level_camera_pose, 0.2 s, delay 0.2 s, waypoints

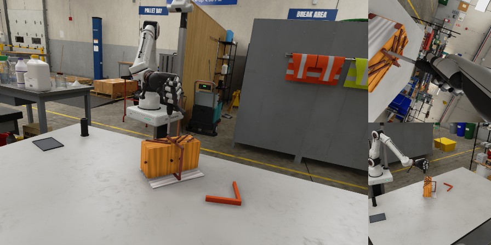R -36 187 819, 15 34 -93, 99 0 16, 0, tips 92 136 113, 31 50 89, 8 51 78, -17 52 67, -42 62 70. Base. Camera 503, 3 30 95, 100 -10 0
R491547455515534407599500516000t500500500i500500500m500500500r500500500l500500500 B500500500

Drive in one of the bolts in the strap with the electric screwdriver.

R491548455515534407599500516000t499499500i500501498m500503501r500502498l500501499
